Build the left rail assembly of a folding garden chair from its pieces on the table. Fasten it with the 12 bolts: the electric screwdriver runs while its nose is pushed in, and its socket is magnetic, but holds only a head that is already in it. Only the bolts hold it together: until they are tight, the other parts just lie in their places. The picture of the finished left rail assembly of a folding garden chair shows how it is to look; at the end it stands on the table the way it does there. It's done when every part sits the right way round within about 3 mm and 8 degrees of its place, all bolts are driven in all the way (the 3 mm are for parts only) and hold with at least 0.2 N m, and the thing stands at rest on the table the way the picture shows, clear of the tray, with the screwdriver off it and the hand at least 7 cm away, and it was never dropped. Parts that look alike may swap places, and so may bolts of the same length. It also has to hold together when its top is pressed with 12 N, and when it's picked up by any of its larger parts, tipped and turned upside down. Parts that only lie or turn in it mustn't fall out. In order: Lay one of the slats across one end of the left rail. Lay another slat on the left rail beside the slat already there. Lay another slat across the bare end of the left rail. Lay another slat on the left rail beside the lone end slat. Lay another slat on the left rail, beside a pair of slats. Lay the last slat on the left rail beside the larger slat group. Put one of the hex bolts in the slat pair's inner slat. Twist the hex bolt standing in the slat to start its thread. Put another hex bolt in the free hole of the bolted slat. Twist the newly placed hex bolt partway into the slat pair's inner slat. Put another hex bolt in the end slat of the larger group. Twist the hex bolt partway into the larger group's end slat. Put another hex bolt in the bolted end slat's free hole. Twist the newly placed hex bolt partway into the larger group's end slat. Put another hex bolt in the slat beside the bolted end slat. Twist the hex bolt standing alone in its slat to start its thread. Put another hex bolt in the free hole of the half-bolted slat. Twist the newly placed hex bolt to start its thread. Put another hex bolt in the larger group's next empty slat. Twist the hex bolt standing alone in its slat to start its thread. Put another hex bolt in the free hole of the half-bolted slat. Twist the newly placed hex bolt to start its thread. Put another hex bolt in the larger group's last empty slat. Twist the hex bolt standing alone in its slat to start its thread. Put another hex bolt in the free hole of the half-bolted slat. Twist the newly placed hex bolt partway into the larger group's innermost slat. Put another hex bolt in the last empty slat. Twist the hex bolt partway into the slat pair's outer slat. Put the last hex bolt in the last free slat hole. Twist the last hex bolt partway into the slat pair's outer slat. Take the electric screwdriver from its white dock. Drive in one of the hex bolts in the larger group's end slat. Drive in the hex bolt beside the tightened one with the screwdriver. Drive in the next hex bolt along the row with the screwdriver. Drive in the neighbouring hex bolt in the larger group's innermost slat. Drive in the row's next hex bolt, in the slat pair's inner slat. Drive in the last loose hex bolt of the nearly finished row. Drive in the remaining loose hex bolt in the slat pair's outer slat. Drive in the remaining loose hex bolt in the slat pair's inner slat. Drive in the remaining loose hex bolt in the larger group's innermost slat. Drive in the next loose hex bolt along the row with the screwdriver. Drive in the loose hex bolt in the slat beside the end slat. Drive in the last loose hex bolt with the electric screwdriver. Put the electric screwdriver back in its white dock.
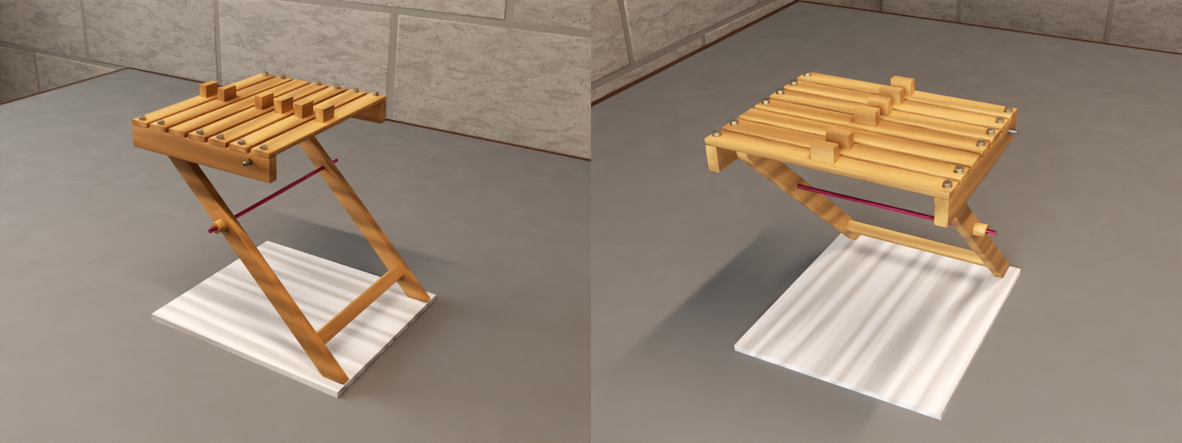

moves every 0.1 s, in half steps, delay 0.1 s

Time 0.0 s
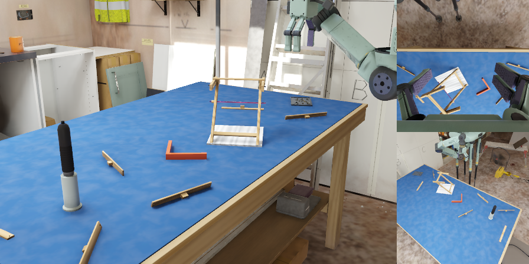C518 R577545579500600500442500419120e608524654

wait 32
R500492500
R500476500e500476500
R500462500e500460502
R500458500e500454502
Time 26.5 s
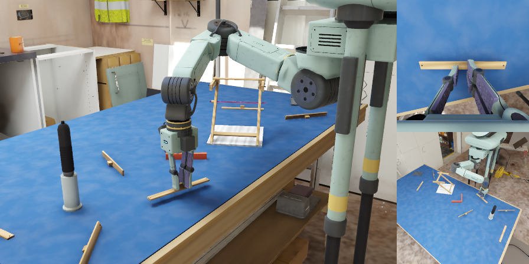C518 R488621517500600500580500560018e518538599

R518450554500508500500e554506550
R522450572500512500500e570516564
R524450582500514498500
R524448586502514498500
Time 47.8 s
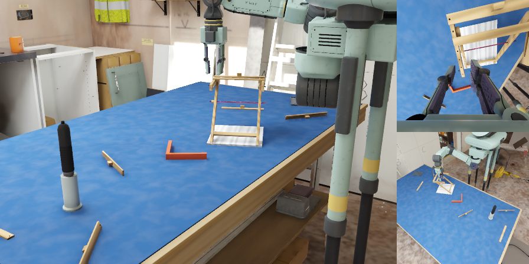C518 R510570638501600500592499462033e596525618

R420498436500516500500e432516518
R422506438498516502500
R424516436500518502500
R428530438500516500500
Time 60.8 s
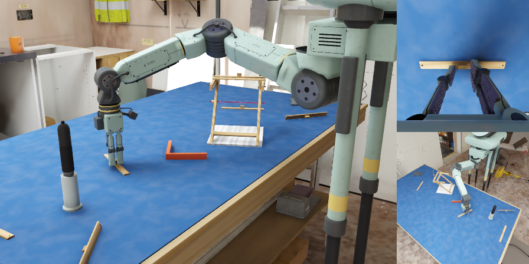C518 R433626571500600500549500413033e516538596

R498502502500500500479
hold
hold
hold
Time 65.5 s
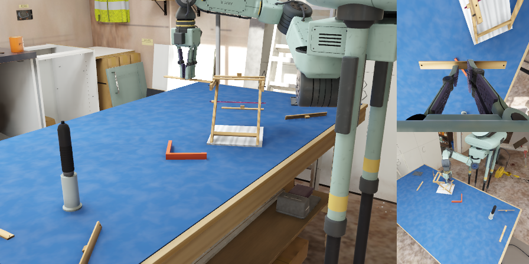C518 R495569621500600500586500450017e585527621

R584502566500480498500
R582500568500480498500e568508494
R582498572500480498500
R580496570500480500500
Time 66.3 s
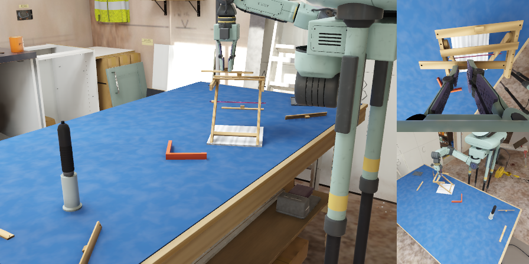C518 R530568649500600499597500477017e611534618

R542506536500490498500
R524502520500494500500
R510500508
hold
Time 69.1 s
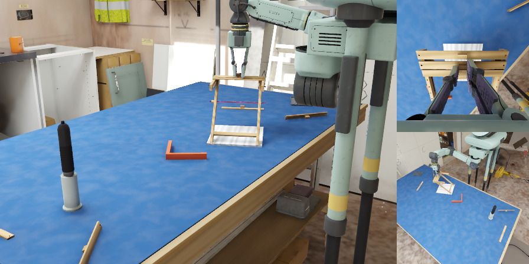C518 R538576655500600499599500483017e616538617

R500504500
hold
hold
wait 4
Re502478490
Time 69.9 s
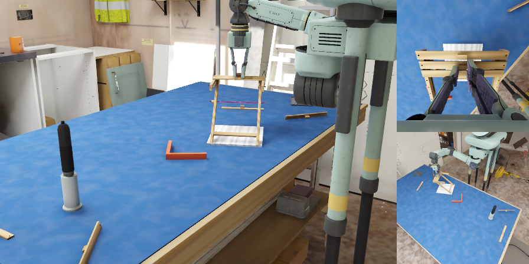C518 R538576655500600500599500483017e616539617

hold
hold
hold
hold
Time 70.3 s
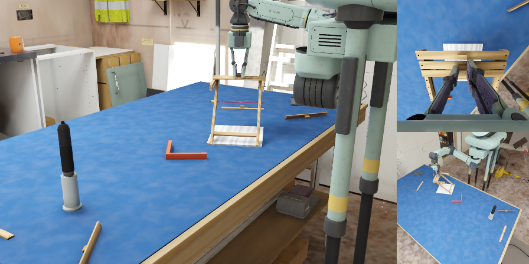C518 R538576655500600499599500483017e616536616

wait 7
R500502502500500500514
R500502502500500500509
hold
hold
hold
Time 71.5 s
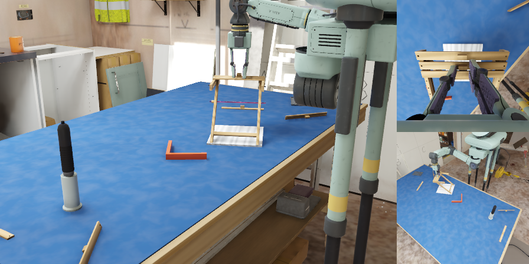C518 R538576655500600499599500483026e616536616

R500498500
R500494500
R500488500
R500484500
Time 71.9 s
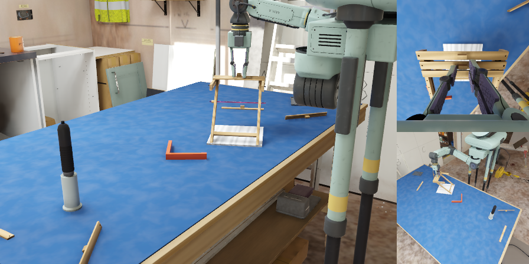C518 R538576655500600499599500483027e616536616

R498482500
R498482498
R500486498
R500490500
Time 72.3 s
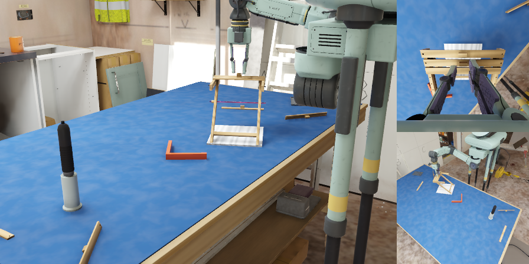C518 R538572655500600499599500483027e615534616

R500494500
hold
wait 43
R500502500
hold
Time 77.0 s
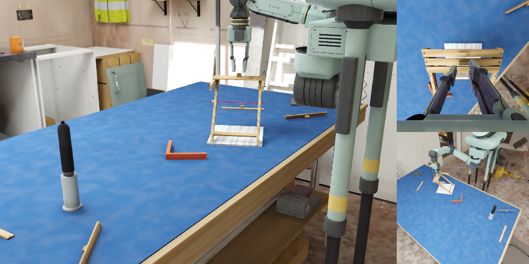C518 R538571655500600499599500483027e615533616

R502506500
R502508500
R500512500
R500514500
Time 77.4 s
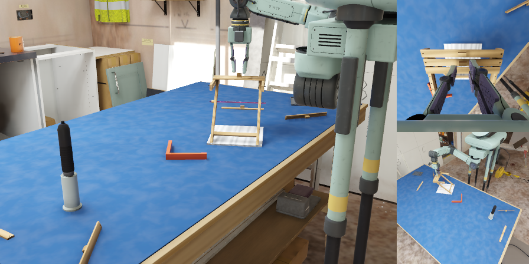C518 R538572655500600499599500483027e616534616

R500516500
R500514500
R500512500
R500508500
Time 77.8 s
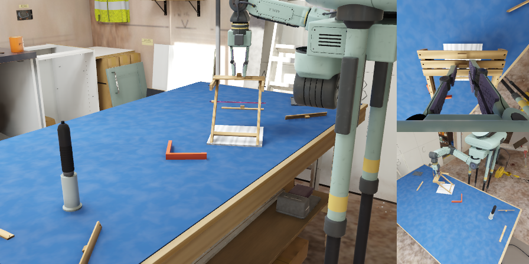C518 R538575655500600499599500483027e616535616

R502506498
hold
R500500500
R500500500500500500485
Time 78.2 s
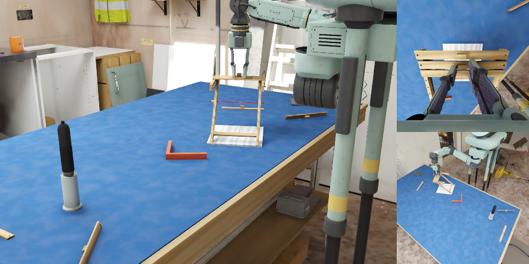C518 R538576655500600499599500483027e617536616

R500500500
hold
hold
hold
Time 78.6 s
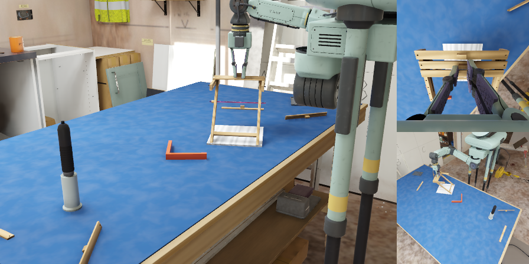C518 R538576655500600499599500483018e617536616

R500500500500500500493
R500500500500500500504
R500498500
hold
R500496502
R500494502
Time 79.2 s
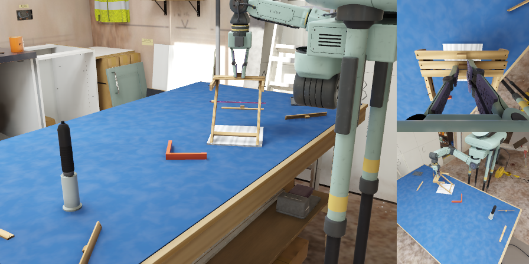C518 R538576655500600499599500483017e617536616

R500492500
R500494500
R500496500
R498496500
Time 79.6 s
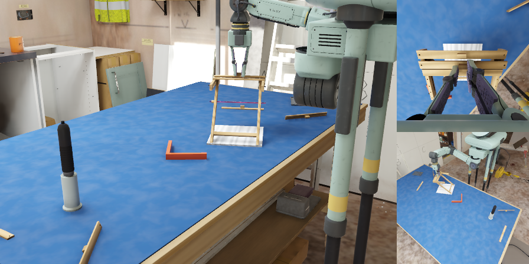C518 R538575655500600499599500483017e616535616

hold
hold
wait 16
R500502500
R500504500
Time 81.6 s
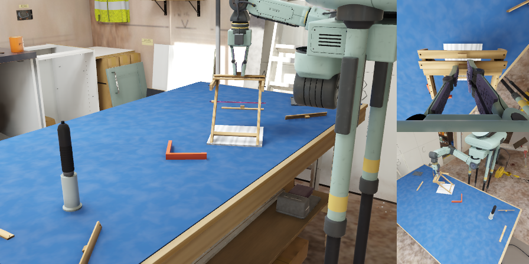C518 R538574655500600499599500483017e616535616

R500506500
R500508500
R500508500
R500506500
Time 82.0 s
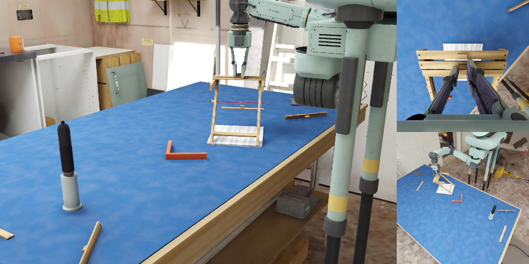C518 R538576655500600499599500483017e616535616

hold
R500502500
hold
R500502500
hold
R500504500
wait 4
Re500478492
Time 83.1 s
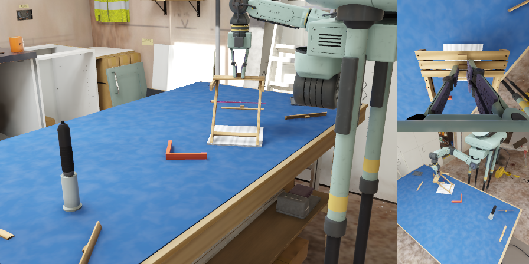C518 R538576655500600500599500483017e617536616

hold
hold
hold
hold
hold
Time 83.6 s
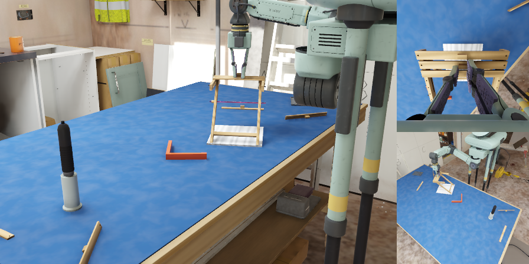C518 R538576655500600500599500483017e617533615

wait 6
R500504500500500500515
R500504500500500500509
hold
hold
hold
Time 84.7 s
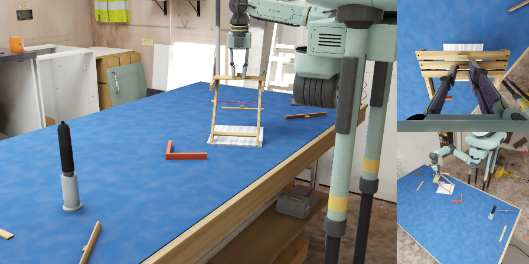C518 R538577655500600500599500483026e617533615

R500498500
R500494500
R500488500
R500484500
